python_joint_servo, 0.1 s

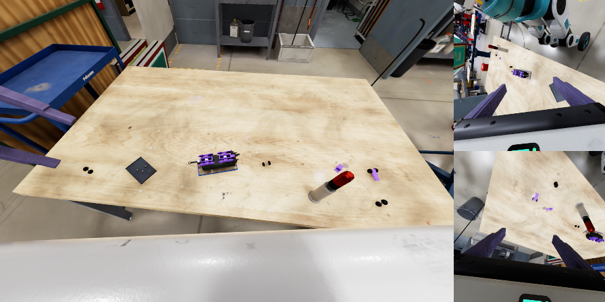R joints -29 70 80 74 88 -107 -50, 311 -681 344, 58 20 -79, -33 95 0, 128. L joints 21 86 -13 88 134 -96 28, 371 385 302, -1 -73 -68, -39 63 -67, 128. Torso joints 390. Base. Head -2 56. Camera 141 -3 587, 56 -2 -83, -4 -100 0
right.servo_j([-0.503, 1.215, 1.398, 1.285, 1.531, -1.868, -0.874])
right.gripper.move(0.128)
left.servo_j([0.360, 1.507, -0.222, 1.543, 2.335, -1.682, 0.495])
left.gripper.move(0.128)
torso.move(0.390)
base.move(0.000, 0.000, 0.000)
head.move(-0.037, 0.978)

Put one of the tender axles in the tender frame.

right.servo_j([-0.503, 1.233, 1.411, 1.274, 1.532, -1.882, -0.866])
left.servo_j([0.676, 1.401, -0.543, 1.529, 2.382, -1.672, 0.467])
torso.move(0.380)
